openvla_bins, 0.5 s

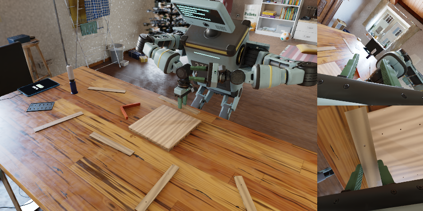R 135 -4 1375, -1 85 53, -64 40 -65, 35. L 162 -156 1161, -98 -11 18, 18 -87 46, 50. Base. Camera 818, 1 -85 -53

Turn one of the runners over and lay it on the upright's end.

128 128 128 128 128 128 0 128 128 128 128 128 128 117 125 152 128
